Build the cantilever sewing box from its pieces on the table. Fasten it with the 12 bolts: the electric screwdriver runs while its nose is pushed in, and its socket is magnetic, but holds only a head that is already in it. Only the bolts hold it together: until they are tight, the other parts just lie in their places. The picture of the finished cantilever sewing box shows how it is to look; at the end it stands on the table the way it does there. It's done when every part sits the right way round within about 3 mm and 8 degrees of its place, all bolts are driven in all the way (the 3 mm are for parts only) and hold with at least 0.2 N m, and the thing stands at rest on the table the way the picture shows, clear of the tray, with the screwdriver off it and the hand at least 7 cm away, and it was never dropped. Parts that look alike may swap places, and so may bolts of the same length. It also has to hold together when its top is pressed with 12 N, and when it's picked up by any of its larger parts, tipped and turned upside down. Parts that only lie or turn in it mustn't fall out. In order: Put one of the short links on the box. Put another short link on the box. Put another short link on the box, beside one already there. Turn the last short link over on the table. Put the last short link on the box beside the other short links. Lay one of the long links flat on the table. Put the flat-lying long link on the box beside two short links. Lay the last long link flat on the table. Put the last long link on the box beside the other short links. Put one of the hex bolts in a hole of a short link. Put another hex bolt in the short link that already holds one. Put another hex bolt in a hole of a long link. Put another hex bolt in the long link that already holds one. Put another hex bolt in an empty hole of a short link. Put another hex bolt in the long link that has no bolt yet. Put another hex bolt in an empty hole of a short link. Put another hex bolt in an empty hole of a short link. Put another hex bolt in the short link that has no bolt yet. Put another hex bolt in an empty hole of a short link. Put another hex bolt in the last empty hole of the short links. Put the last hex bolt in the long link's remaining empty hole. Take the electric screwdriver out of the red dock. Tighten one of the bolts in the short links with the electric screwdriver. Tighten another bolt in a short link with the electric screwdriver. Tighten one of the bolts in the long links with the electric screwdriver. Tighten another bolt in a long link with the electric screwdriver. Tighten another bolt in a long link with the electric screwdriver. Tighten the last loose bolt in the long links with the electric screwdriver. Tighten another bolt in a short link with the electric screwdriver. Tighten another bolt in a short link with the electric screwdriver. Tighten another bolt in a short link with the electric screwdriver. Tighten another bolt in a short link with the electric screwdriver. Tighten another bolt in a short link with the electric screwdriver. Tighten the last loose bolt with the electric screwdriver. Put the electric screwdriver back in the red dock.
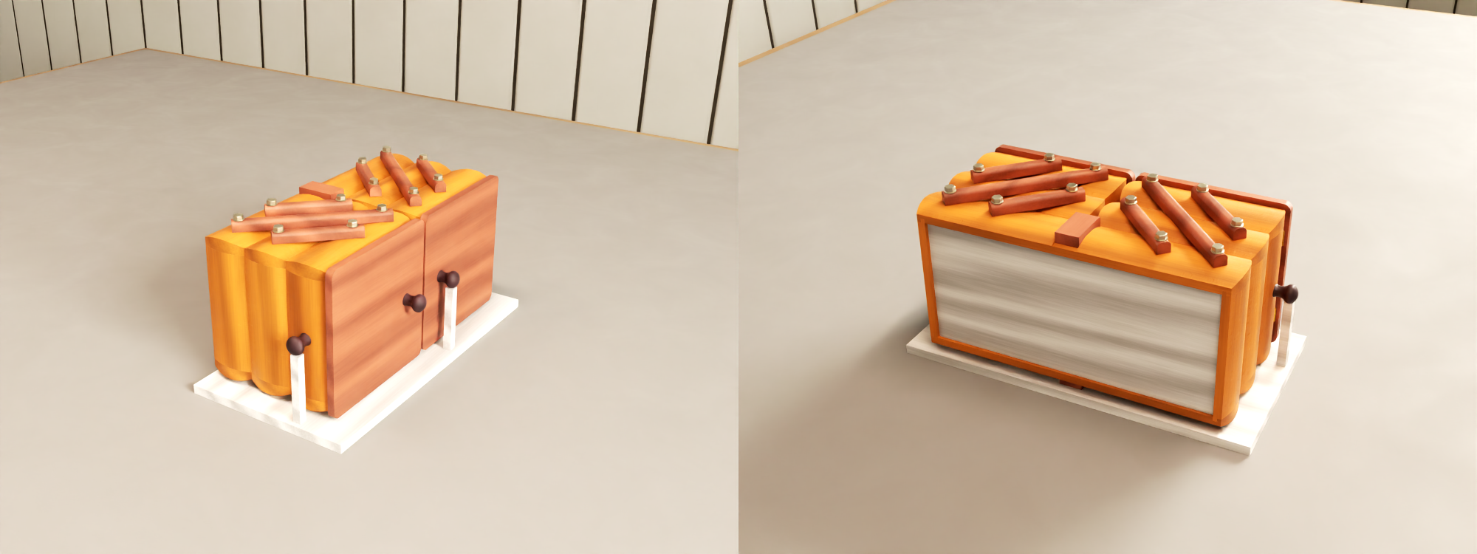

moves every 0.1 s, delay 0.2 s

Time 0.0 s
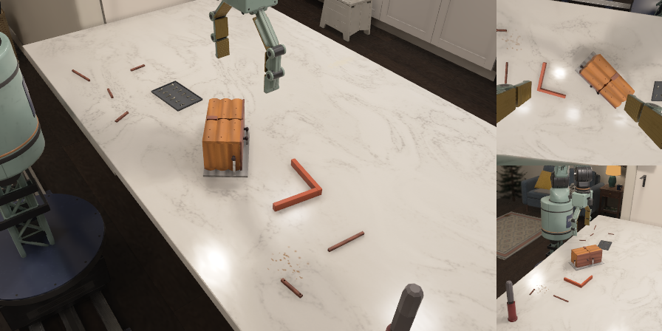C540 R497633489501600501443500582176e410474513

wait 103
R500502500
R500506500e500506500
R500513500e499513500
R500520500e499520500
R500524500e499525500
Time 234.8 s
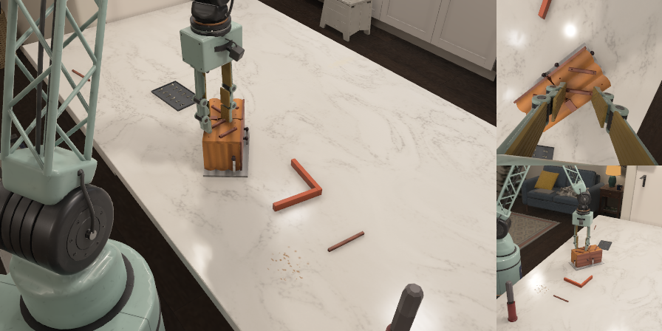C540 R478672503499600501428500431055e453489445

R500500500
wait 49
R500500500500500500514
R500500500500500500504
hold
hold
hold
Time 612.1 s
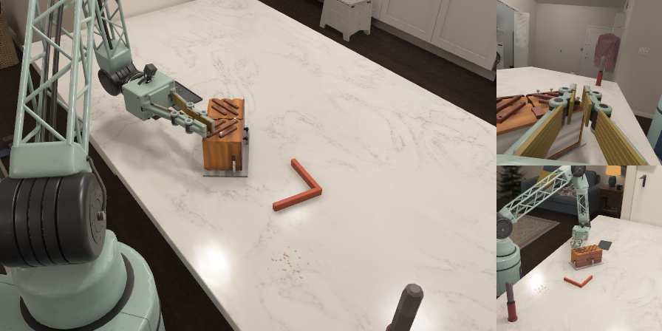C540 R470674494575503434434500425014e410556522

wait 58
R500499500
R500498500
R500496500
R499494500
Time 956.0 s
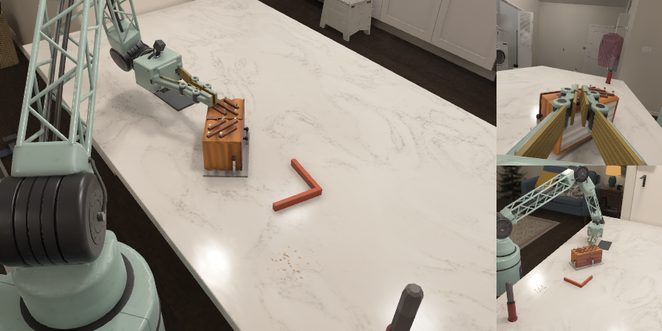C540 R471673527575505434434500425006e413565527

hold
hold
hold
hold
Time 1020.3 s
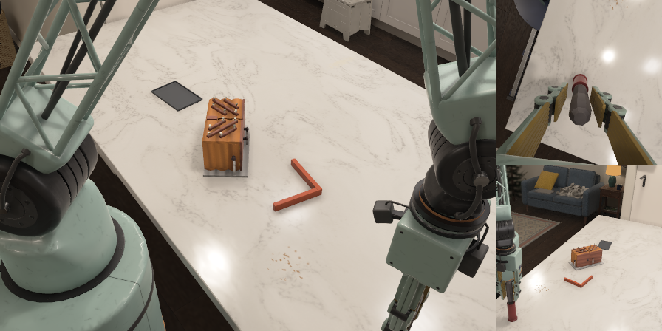C540 R561668358499600500562501579049e514476367

hold
R500499500500500500482
R500500500
hold
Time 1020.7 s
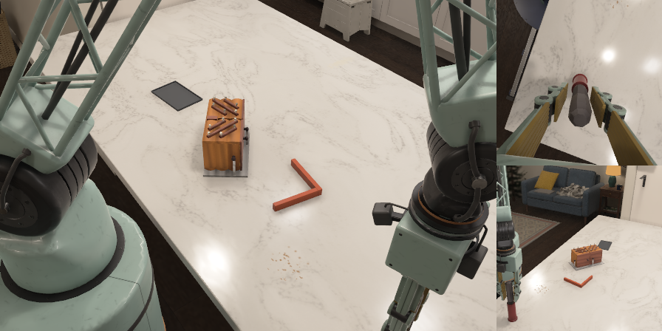C540 R561668358499600500562500579049e515477367

hold
R500500500500500500469
hold
hold
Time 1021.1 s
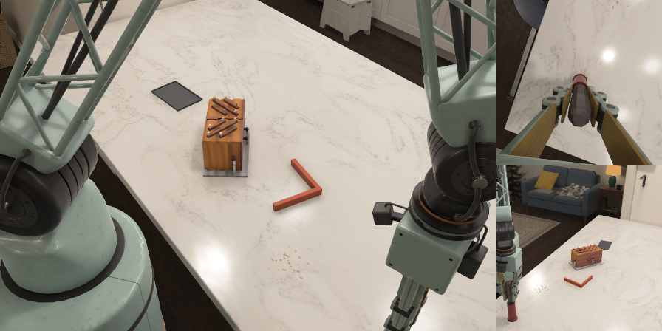C540 R561668359499600500562500579029e515477367

hold
hold
hold
hold
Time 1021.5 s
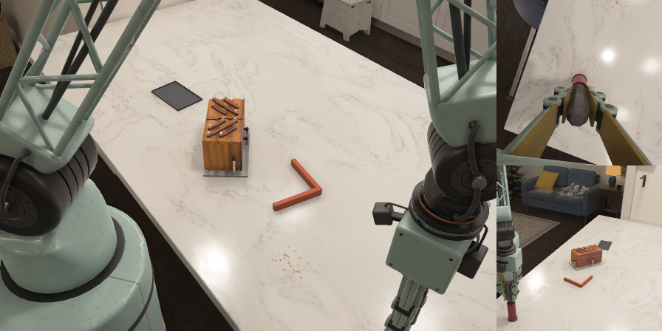C540 R561668359500600500562500579028e515477367

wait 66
R499499499
R499498499
R499495499
R499492499
R500486500
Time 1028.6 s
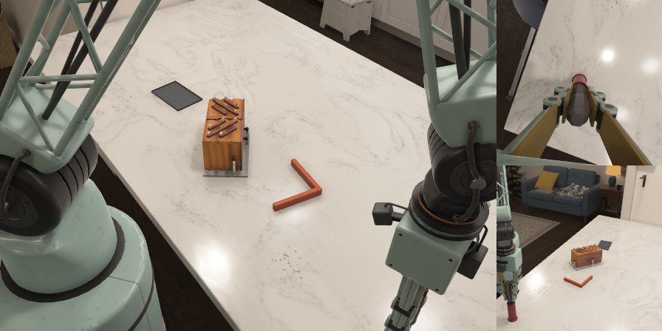C540 R561668358499600500562500579028e514476367

R501482500
R500476500
R500473500
R500469500
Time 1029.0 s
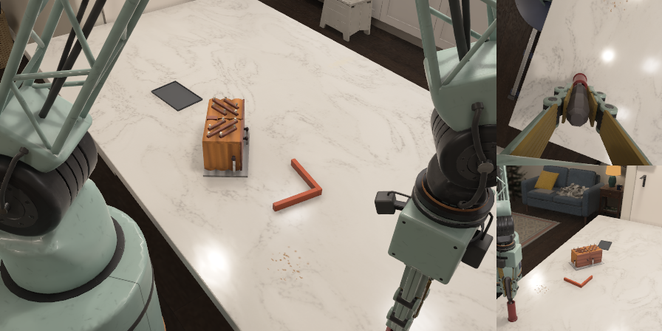C540 R561662358500600500562500579028e510474367

R501468500
R500467501
R500468503500499500500
R497471508500498500500
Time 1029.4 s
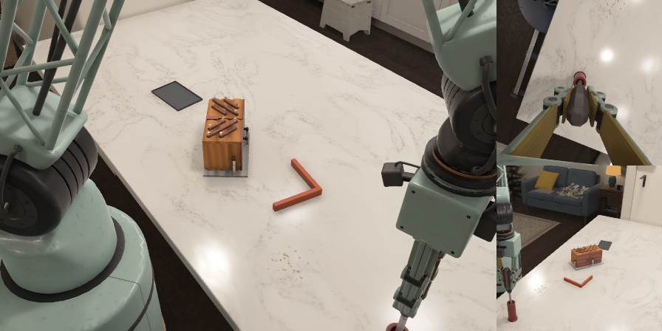C540 R561647359500600500562500579028e497466370

R494476515500496501500
R490482523500493501500
R488488530500491500500
R484493538501489500500
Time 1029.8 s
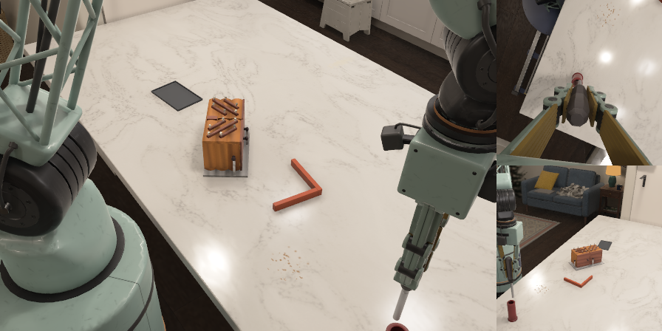C540 R559637363500600499558501581028e488462373

R481497544502488500500
R479499546502487501500
R479500547502486501500
R479501548503486501500
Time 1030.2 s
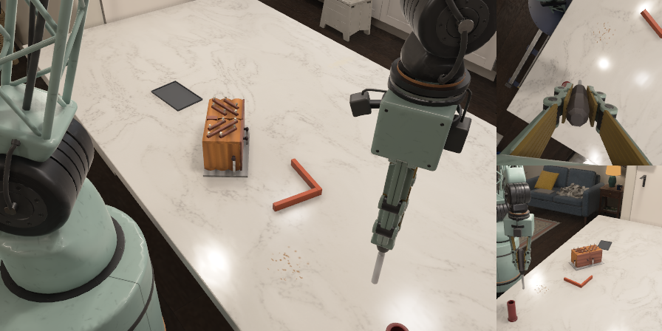C540 R552635380501600498544501590028e481458380

R479501548503486501500
R477500547503486501500
R477500548503486501500
R478500548503486501500
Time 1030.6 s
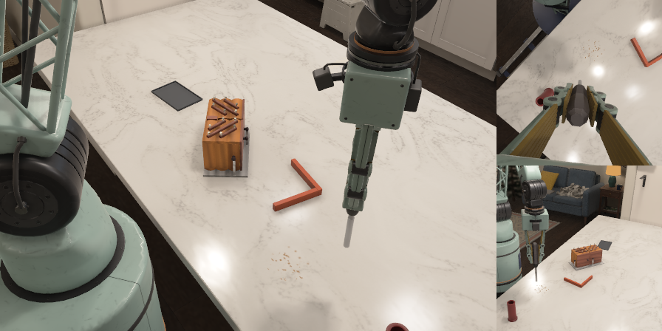C540 R543635400501600498524502597028e475457389

R479500548503486502500
R478500548503486502500
R478500549503486502500
R478500549503486501500
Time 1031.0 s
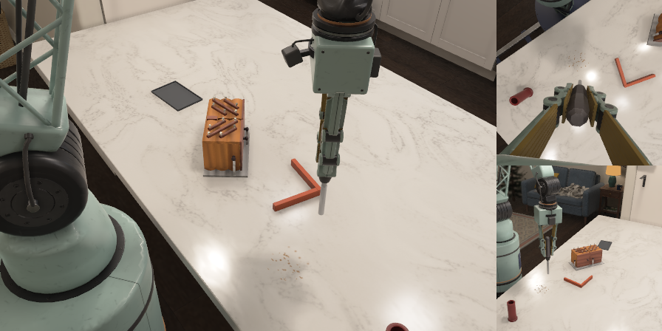C540 R532636423501600498501502600028e469456400

R479500549503486501500
R479501549504486502500
R479501548504486502500
R479501549503486502500
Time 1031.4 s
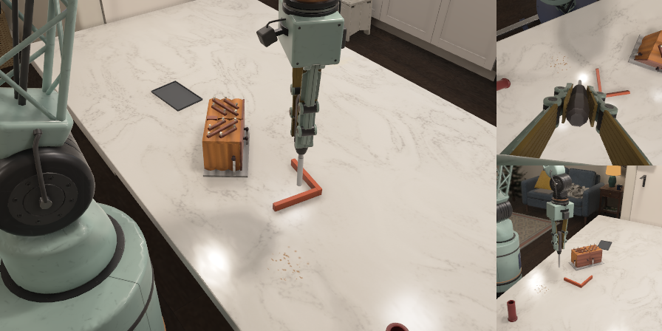C540 R524636441502600498483503598028e466456406

R478500549503486502500
R478501549503486502500
R478500549503486502500
R478500549503486501500
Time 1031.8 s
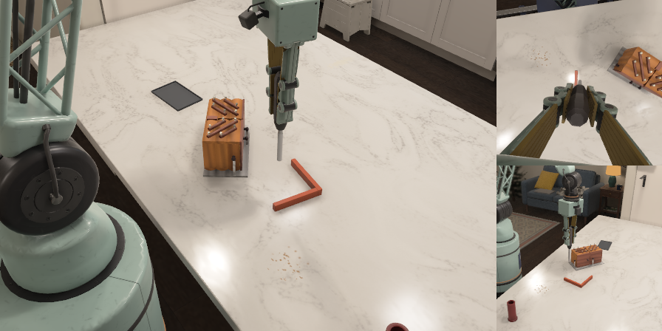C540 R513636465502600499460502592028e462457418

R478500548502486502500
R479500545503487502500
R482501542503488502500
R485501536503490501500
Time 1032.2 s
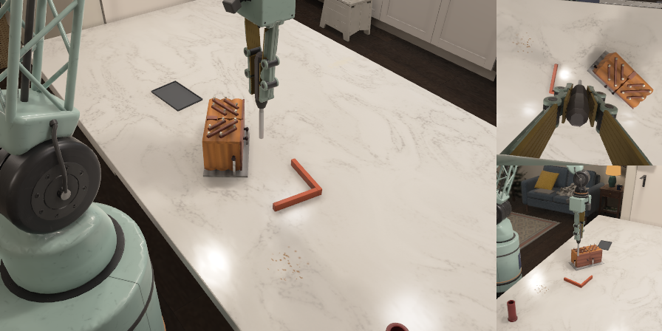C540 R505636482502600499444502583028e460459426

R488500529502492501500
R491499520502494501500
R495500512502496501500
R498500506
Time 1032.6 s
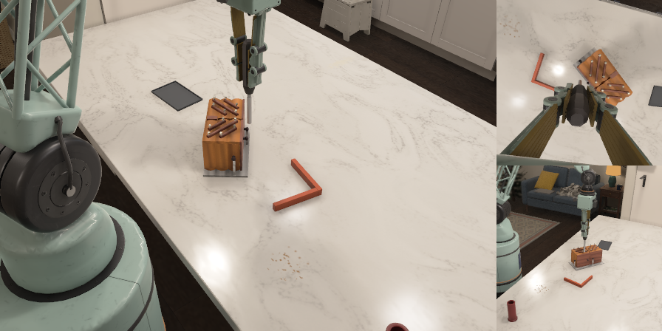C540 R499637496501600500433501574028e458461434

hold
hold
hold
hold
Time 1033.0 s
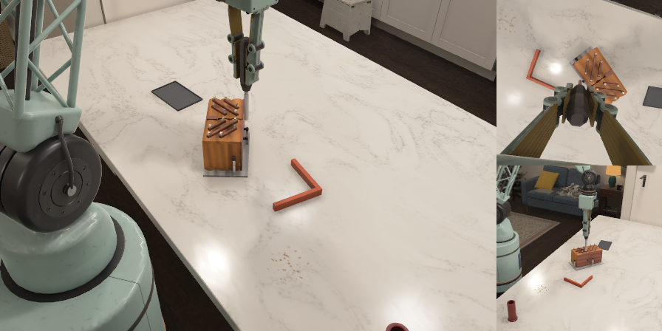C540 R498637499501600501431499573028e458462435

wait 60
R498500500
R493501500499500500500
R488503499
R484504499498500500500
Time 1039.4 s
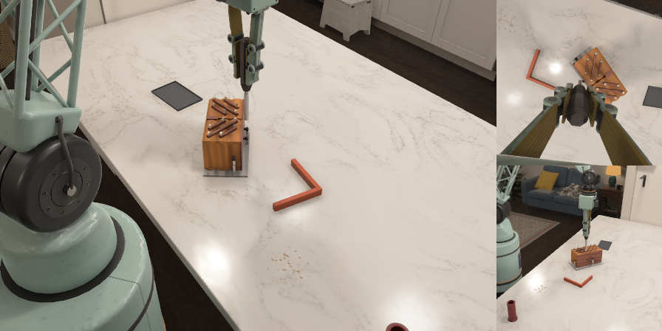C540 R497637499501600502432499573028e458462435

R483504498
R488503498499500500500
R494501499
R499500500
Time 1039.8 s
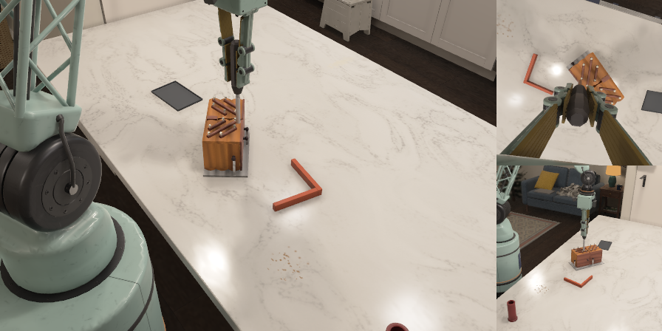C540 R491639498501600499432501573028e456462437

R500500500
R500501500
R500501500500502500500
R500501500500507500500
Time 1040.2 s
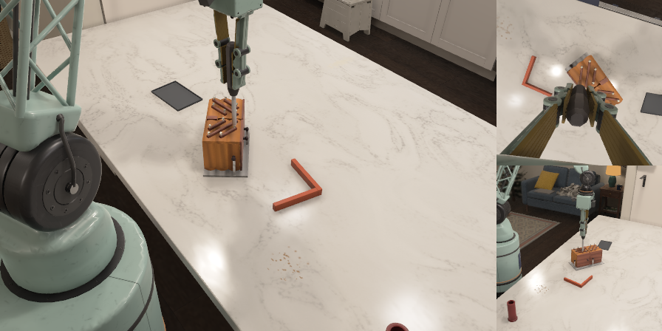C540 R490640498501600499432501573028e455462438

R500501500500516500500
R500501500500529500500
R500500500500538500500
R500500500500542500500
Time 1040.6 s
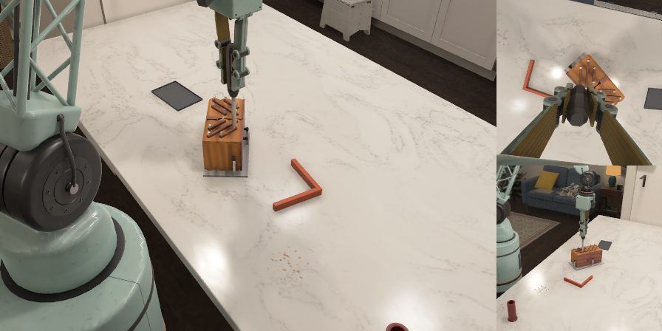C540 R490640498501600499441501581028e456462438

R499500500500543500500
R500500500500543500500
R500500500500543500500
R500500500500543500500
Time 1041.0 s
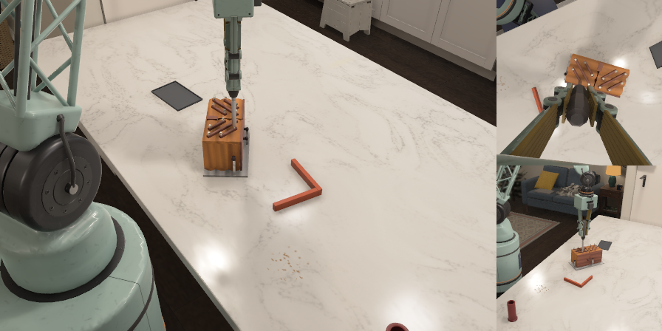C540 R490641498500600499505501600028e456462438

R500500500500540500500
R500500500500532500500
R501500500500522500500
R500500500500511500500
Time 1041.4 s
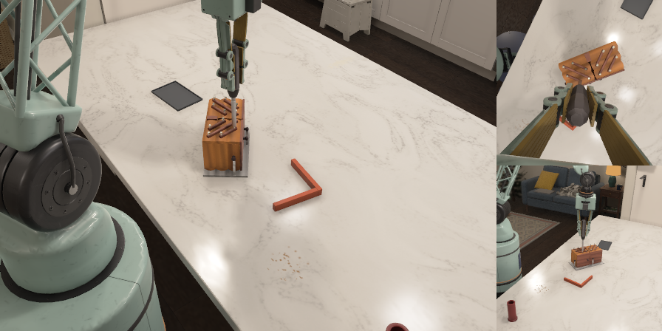C540 R490641498499600500562501579028e457462437

hold
hold
hold
hold
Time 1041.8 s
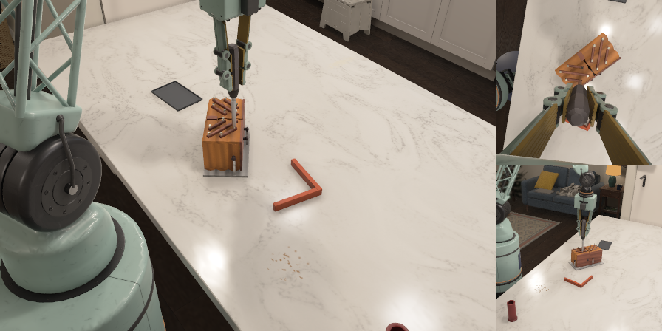C540 R490641498498600500573501569028e457462437

hold
hold
hold
hold
hold
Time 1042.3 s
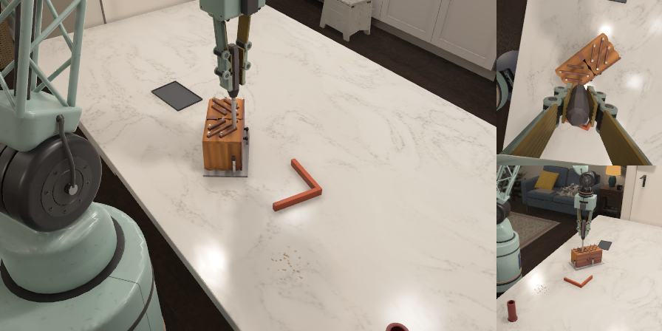C540 R490641498499600500573501569028e457462437

hold
hold
hold
hold
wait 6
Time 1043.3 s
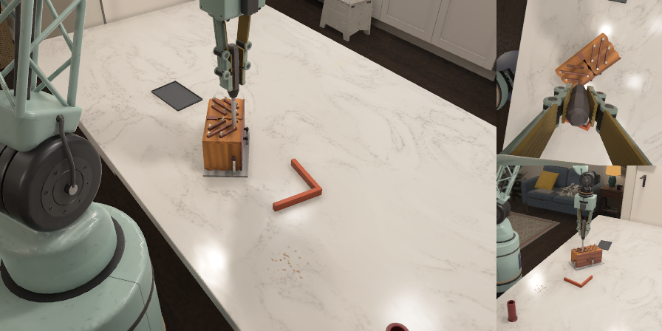C540 R490641498499600500573501569028e457462437

hold
hold
hold
hold
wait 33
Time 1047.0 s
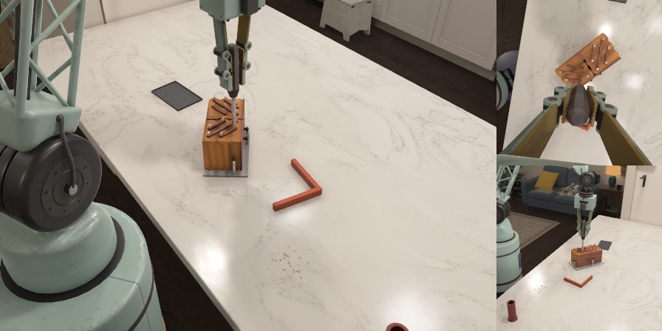C540 R490641498499600500573501569028e457462437

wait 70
R500501500
hold
R500502500
R500503500
R500504500
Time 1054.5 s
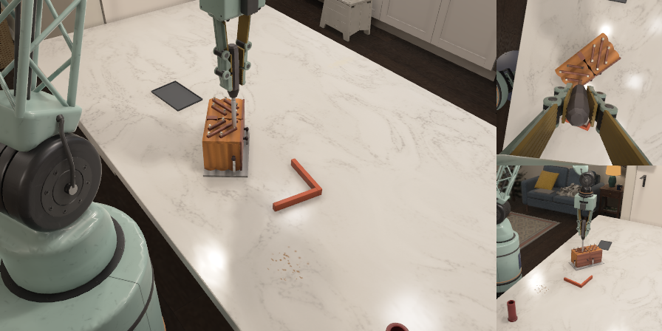C540 R490641498499600500573501569028e457462437

hold
R500504500
hold
R500504500
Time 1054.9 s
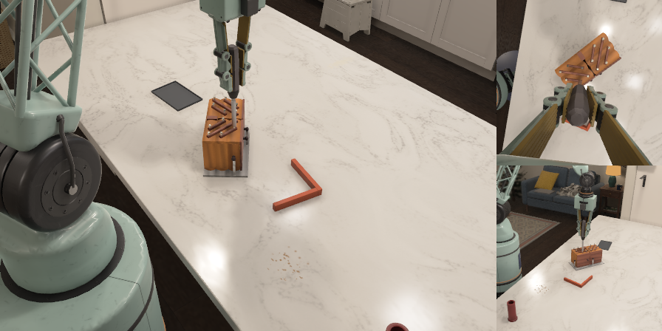C540 R490641498499600500573501569028e457462438

hold
R500504499
hold
R500504500
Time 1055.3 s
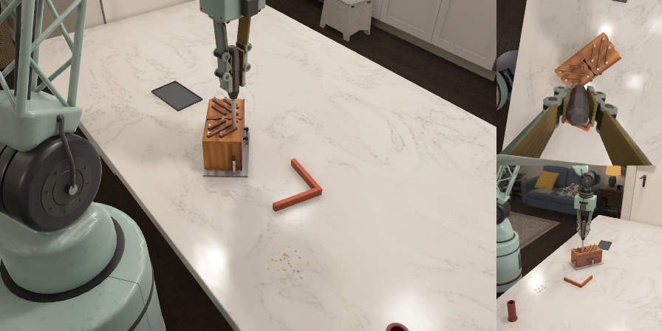C540 R490642498499600500573501569028e457462438

hold
hold
hold
hold
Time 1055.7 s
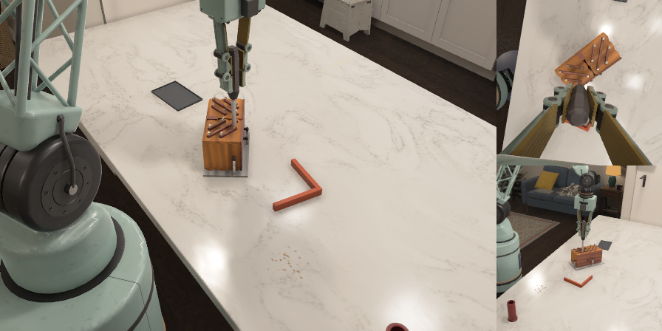C540 R490642498498600500572501569028e457463438

hold
hold
hold
hold
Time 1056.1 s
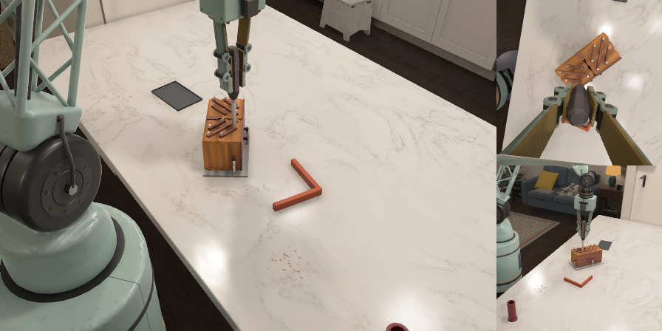C540 R490642498498600500573501569028e457463438

hold
hold
hold
hold
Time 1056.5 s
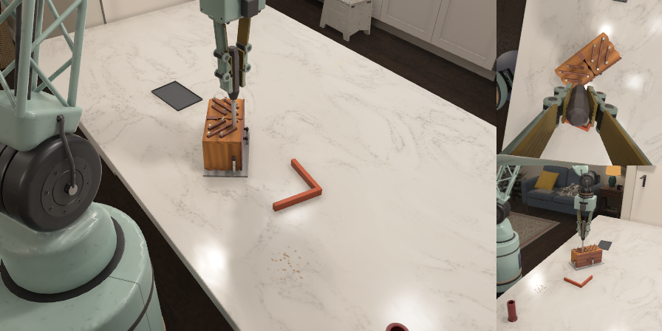C540 R490642498498600500573501569028e457463438

hold
hold
hold
hold
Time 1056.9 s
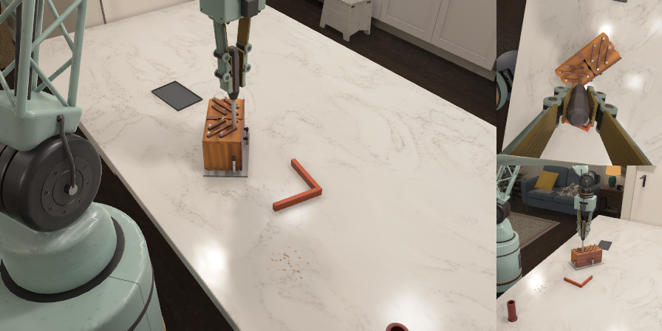C540 R490642498498600500572501569028e457463438

hold
hold
hold
hold
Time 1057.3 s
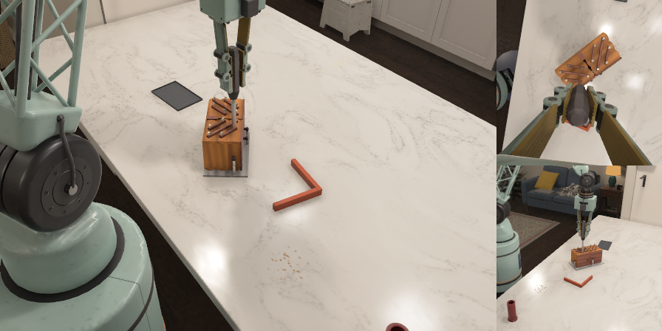C540 R490642498498600500573501569028e458463439

hold
hold
hold
hold
